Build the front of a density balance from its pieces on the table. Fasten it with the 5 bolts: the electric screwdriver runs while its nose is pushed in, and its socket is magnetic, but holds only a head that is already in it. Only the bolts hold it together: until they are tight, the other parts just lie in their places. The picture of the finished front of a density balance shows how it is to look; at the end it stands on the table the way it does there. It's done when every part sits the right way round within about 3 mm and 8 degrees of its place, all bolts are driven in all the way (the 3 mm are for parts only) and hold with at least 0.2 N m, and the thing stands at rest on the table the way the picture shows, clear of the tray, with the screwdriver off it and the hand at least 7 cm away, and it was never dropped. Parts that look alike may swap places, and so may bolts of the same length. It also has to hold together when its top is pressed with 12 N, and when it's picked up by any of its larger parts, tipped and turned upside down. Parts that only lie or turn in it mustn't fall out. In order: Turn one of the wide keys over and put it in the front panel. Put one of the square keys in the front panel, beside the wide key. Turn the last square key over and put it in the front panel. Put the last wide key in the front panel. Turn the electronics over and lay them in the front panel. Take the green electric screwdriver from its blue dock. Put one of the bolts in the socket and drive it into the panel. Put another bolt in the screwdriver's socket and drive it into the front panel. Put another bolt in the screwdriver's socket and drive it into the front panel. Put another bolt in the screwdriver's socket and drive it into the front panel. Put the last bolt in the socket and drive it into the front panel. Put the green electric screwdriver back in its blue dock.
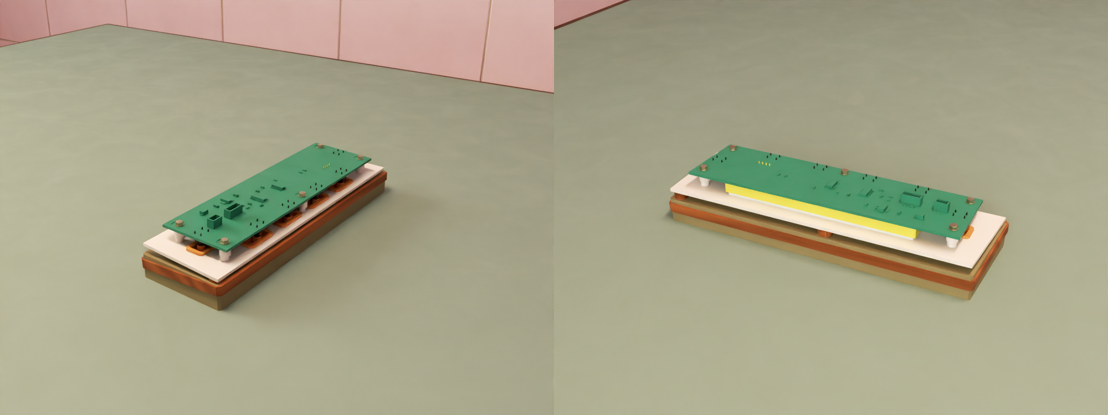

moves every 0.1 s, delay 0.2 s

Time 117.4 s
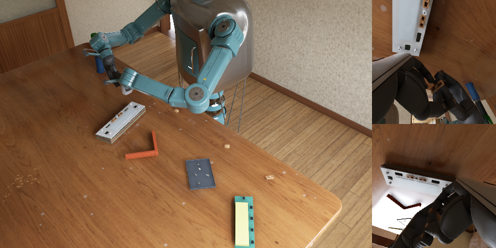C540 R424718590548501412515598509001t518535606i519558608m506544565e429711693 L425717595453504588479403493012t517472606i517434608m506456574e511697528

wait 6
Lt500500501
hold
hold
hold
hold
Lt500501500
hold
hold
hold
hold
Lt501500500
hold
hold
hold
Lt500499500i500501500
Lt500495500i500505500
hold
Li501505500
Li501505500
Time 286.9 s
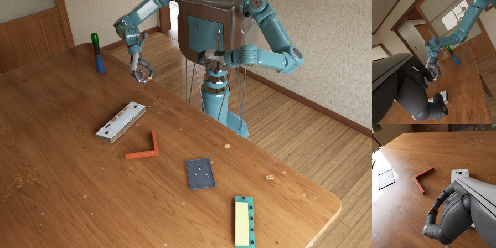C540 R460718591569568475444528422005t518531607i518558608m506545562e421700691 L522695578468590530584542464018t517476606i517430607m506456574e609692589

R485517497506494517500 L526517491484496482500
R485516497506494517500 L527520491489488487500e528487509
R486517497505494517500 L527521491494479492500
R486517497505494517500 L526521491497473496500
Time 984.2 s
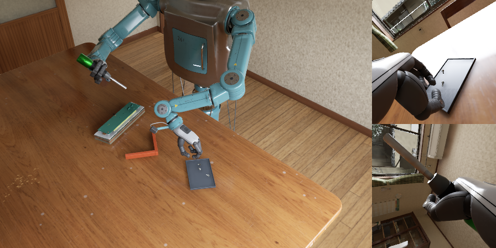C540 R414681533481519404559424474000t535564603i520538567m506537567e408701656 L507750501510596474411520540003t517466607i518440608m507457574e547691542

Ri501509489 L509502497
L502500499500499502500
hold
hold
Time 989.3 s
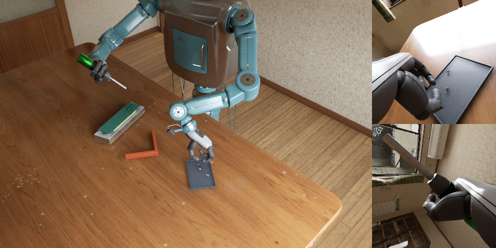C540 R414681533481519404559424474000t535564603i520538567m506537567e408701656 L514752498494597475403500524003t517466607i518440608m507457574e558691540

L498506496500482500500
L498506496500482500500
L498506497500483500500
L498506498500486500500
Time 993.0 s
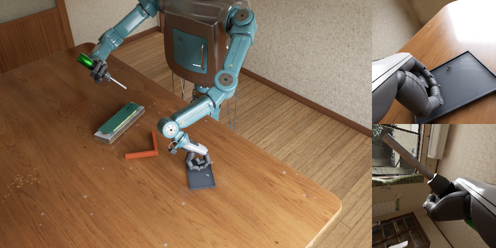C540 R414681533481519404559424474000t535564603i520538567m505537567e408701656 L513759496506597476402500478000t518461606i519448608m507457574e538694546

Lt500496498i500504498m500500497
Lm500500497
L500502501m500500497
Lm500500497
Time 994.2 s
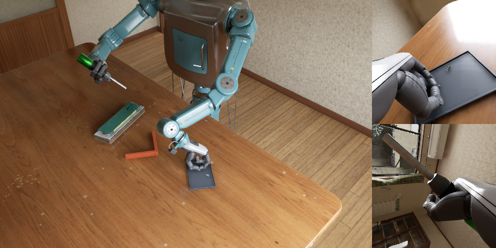C540 R414681533481519404559424474000t535564603i520538567m505537567e408701656 L513759495506597476402500478000t518461606i519448607m507456564e538697547

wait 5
R500500501 L500500501
L500497501
R500499501501501501500 L500491501
R500499502 L498486502499502501500
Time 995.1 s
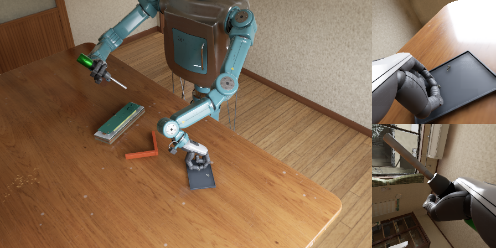C540 R414681533481519404559424474000t535564603i520538567m505537567e407701656 L513759496506597476402500478000t518461606i519448608m507455563e538697547

Ri501509490 L494483505498505502500e515493492
L491483509497509502500e518488489
R500499500500500500500 L488486513496513503500
L486489516496516504500e521498494
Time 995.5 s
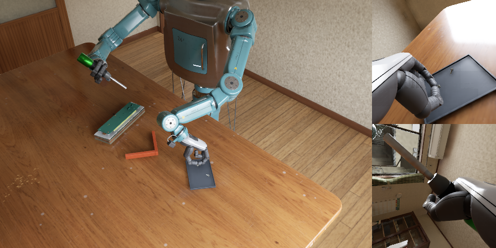C540 R414681534480519404560425473000t535564603i520538567m505537567e407701657 L511753497503596473401498483000t518461606i519448608m507455563e542696545

L486489517495517505500
L486488517495518505500
L486488518495518505500
L484488519495518505500
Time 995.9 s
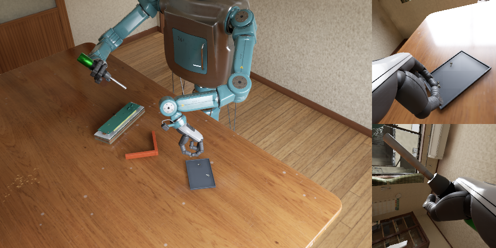C540 R414681534480518404560424473000t535564603i520538567m505537567e407702657 L505748503490594467401492507000t518461606i519448608m507455563e550695543

R500500500 L484488519495518505500
L485488518495518505500
L485489516495517505500e509495497
L485489515494517505500
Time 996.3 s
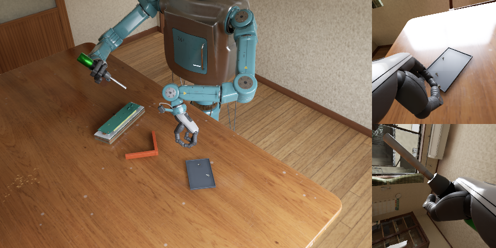C540 R414681534480518404560424473000t535564603i520538567m505537567e407702657 L497742511474590465407487535000t518461606i519448608m507455563e556695542

L485489517494518505500
L485489518495518505500
L484488518495518505500
Ri501509490 L483488517494518505500
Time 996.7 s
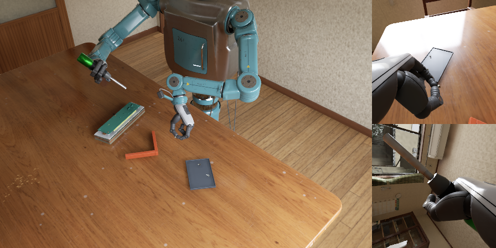C540 R414681534480518404560424473000t535564603i520538567m505537567e408702657 L490737518458584466421484559000t518461606i519448608m507455563e560693541

L484488515494518505500
L485489515495518505500e507493497
L485489516495518505500
L484488516494518505500
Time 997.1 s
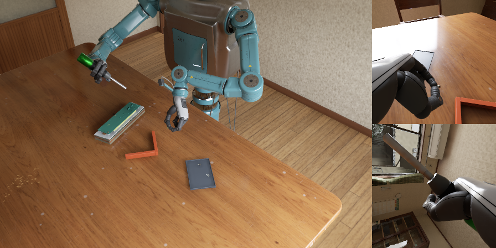C540 R414681534480518404560424473000t535564603i520538567m505537567e408702657 L482732526444578472440485579000t518461606i519449608m507455563e562692541

L483488517494517505500
L482488517495518505500
L482489516495518505500
L484489515494518505500e505493498
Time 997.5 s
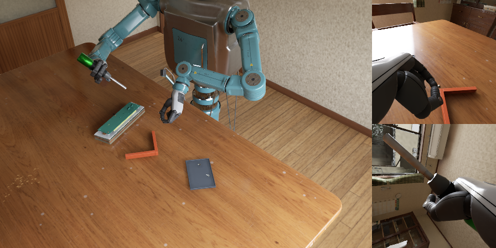C540 R414681534480518404560424473000t535564603i520538567m505537567e408702657 L475727533433572482464490593000t518461606i519449608m507455563e565690540

L485489514494518505500
L485489514495517505500t501497499
L486491513496515504500
L488492511497512504500
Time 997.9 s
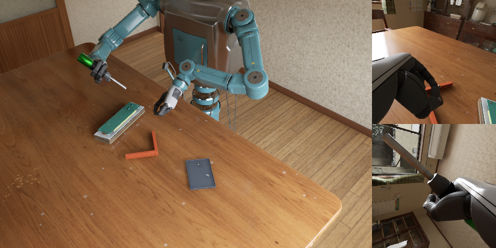C540 R414681534480518404560424473000t535564603i520538567m505537567e408702657 L467722540425566495490496599000t517461606i519449607m507455563e567688539

L494495507498507502500t500496498
hold
L500499500
Lt500497498
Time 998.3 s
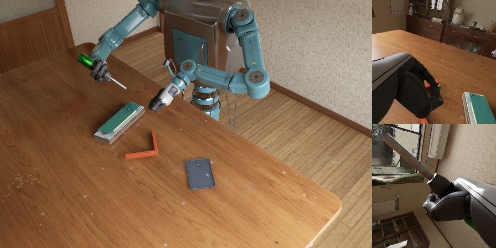C540 R414681534480518404560424473000t535564603i520538567m505537567e408702657 L463719544423564503505500600000t518461606i519449608m507455563e568687539

hold
hold
hold
hold
hold
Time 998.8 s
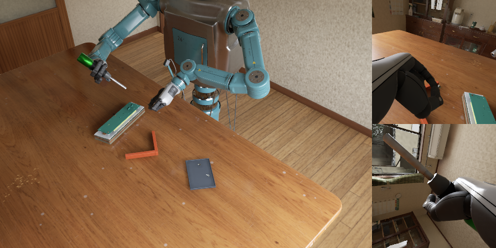C540 R414681534480518404560424473000t535564603i520538567m505537567e408702657 L463719544423563504505500600000t518461606i519449608m507455563e568687539

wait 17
Lt500496498
hold
R504503501 L500500500502501500500
R514511502 L500500499505504500500
R524519502 L500500498508508499500
R531524503 L500500498512511498500
R533525504 L500500498514512498500e514481496
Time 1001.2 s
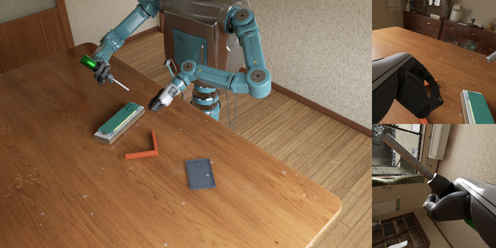C540 R417685534480518404560424473000t535564603i520538567m505537567e409704657 L463719544423563510509495599000t518461606i519449608m507455563e569687539

R529522504 L500499498514513499500
R523517503 L500499497513512499500
R515512501 L499499497511510499500
R509507500 L499499498508508499500
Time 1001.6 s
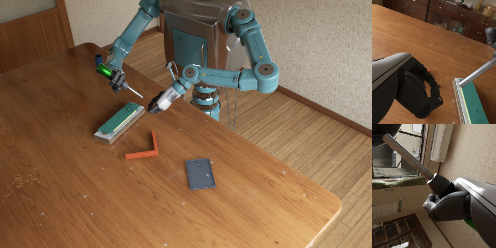C540 R429694536480518404560424473000t535564603i520538567m505537567e418714659 L463719544428561532524478595000t517461606i519449608m507455563e575680537

hold
hold
Ri501509489
L500500500501500500500
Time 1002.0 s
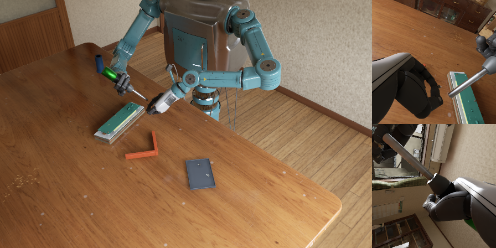C540 R433697536480518404560424473000t535564603i520538567m505537567e422717659 L463718544433557547534467588000t517461606i519449608m507455563e576676537

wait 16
Ri501509490
hold
hold
hold
hold
hold
hold
hold
Ri502509490
Lt501496498
hold
hold
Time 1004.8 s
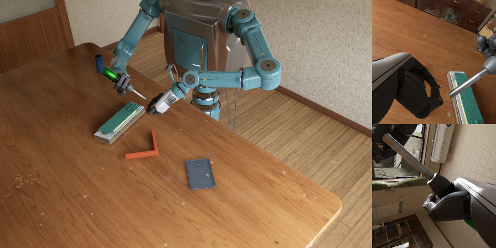C540 R433697536480518404560424473000t535564603i520538567m505537567e422717659 L463718544433557548534466588000t517461606i519449608m507455563e576676537

hold
hold
hold
hold
hold
hold
hold
Ri501509490
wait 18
L500500501
L501500505501499501500
Ri501510490 L502500509503498501500
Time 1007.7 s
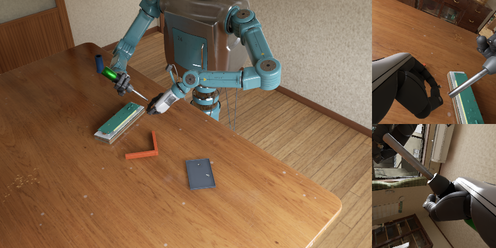C540 R433697536480518404560424473000t535564603i520538567m505537567e422717659 L463718544433557548534466588000t517461606i519449608m507455563e576676537

L502500512504497502500
L501500513504498502500
L501500510503499501500
L500499505502499501500
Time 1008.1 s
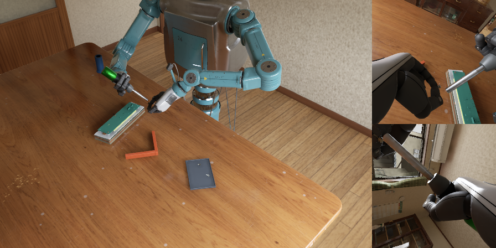C540 R433697536480518404560424473000t535564603i520538568m505538567e422717659 L463718547431554548532464588000t517461606i519449608m507455563e577677537

L500499502
L500499501
hold
hold
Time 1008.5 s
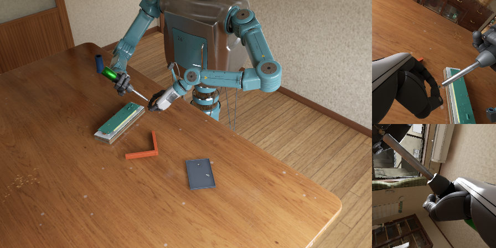C540 R433697536480518404560424473000t535564603i520538568m505538567e422717659 L463718550429551549532462587000t517461606i519449608m507455563e577679538

Ri501509489
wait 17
Ri502509490
hold
hold
L498499500501501501500
L497499500501501502500
L497499500501501502500
L498499500
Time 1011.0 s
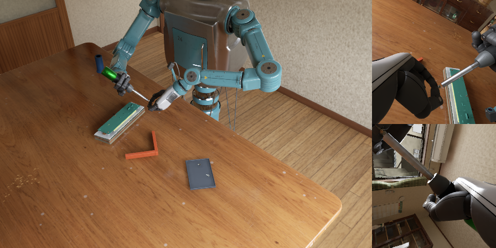C540 R433697536480518404560424473000t535564603i520538567m505537567e422717659 L463718550429551549532461587000t517461606i519449608m507455563e577678538

Li501503498
hold
Ri501509490 L499500500
hold
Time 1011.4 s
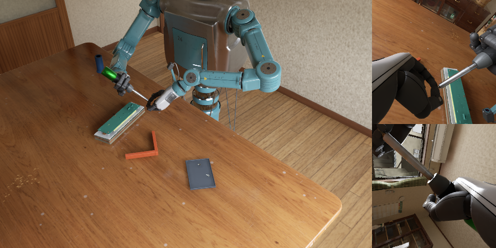C540 R433697536480518404560424473000t535564603i520538567m505537567e422717659 L462717550429549550534461586000t517461606i519449608m507455563e576679538

L500500501
hold
hold
hold
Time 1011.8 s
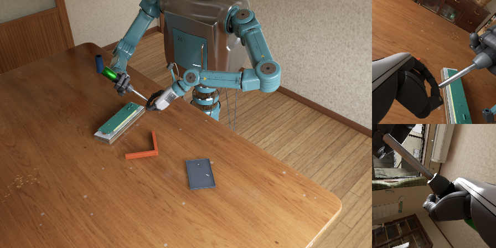C540 R433697536480518404560424473000t535564603i520538567m505537567e422717659 L461717550429549550534461586000t518461606i520449608m507455563e576679538

L501499500
hold
L501499499
L500500498
hold
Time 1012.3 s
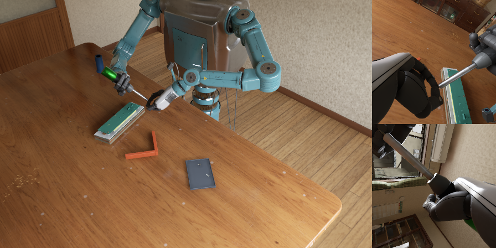C540 R433697536480518404560424473000t535564603i520538567m505537567e421717659 L462717550429549550534461586000t518461606i520449608m507455563e576679538

L499501500
hold
hold
hold
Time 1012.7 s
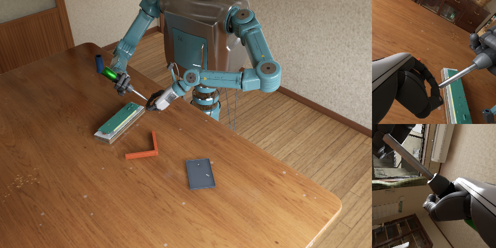C540 R433697536480518404560424473000t535564603i520538568m505537567e422717659 L462717550429549550534461586000t518461606i520449608m507455563e576679538

L500499501
hold
hold
Ri501509489 L499499500
